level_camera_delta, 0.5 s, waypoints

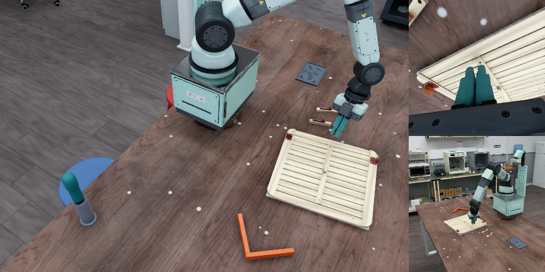R 447 830 793, -25 93 -26, 75 1 -66, 6. Camera 903, 0 73 68, 100 0 0

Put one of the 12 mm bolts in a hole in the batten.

R498525487494503498499
